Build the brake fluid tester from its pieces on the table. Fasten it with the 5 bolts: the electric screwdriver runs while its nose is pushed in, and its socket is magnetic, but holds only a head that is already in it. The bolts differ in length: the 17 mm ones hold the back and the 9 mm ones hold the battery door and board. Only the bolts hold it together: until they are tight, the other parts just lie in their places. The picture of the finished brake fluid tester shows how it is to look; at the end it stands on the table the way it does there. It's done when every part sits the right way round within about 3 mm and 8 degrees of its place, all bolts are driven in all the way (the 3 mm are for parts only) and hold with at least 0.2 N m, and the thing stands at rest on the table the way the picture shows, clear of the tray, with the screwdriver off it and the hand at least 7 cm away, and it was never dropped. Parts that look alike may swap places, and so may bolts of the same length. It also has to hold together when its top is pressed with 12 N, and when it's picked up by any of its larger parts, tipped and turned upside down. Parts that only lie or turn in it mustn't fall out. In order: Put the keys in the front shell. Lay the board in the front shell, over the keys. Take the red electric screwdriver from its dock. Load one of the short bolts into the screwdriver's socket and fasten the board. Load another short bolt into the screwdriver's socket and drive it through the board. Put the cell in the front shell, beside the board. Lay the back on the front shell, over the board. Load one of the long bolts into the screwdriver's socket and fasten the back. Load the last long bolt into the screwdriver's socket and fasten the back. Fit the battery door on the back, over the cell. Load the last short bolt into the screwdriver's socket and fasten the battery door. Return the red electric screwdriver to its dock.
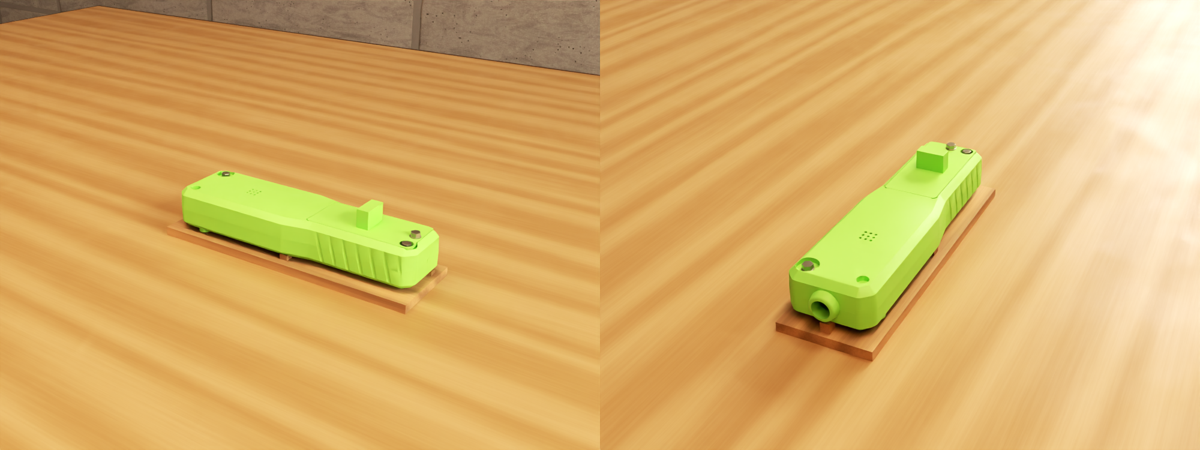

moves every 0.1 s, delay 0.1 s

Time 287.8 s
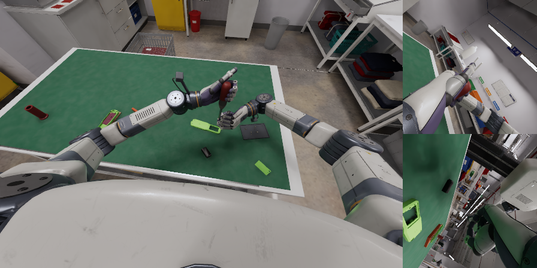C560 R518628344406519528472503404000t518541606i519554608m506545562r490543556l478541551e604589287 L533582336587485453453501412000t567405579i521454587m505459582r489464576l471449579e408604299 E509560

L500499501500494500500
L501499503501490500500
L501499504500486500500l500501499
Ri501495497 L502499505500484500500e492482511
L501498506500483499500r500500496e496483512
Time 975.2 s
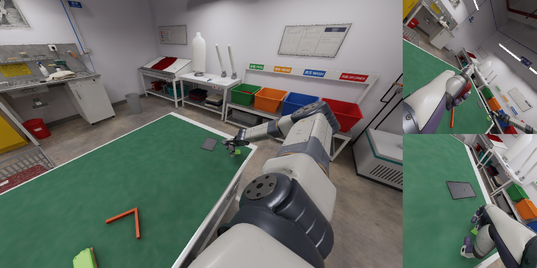C536 R550657417500600498476502597021t517522606i517573607m506544574r490540565l479539559e586554340 L388580246574500567567501426000t565404578i521463580m505469570r489471567l471456575e416604132 E449536

R528507529502504500500
R519511521
R510512512
R504509505
R501506501
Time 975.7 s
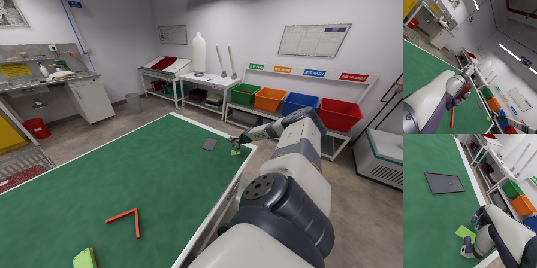C536 R558661426500600499480501598021t517522606i517573607m506544574r490540565l479539559e583559342 L388581246574500567567501426000t565404578i521463580m505469570r489471567l471456575e416604132 E449536

hold
R501501500500501500500
R500500500
hold
hold
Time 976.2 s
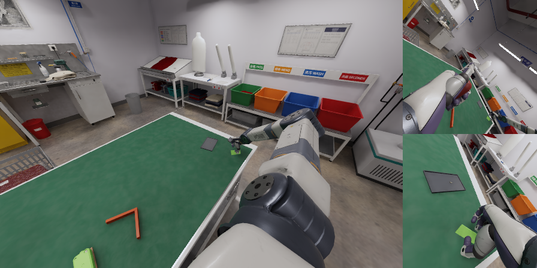C536 R559662426500600500481501598021t517522606i517573607m506544574r490540565l479539559e583561343 L388581246574500567567501426000t565404578i521463580m505469570r489471567l471456575e416604132 E449536

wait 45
R500502500
R500504501
R499508501
R498512501
R498514500
